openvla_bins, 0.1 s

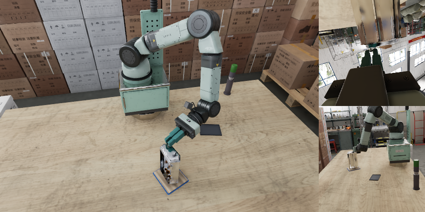R 39 137 757, -75 59 -30, 63 50 -60, 8. Camera 800, -1 -76 -65

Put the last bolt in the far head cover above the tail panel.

128 129 129 128 128 128 0
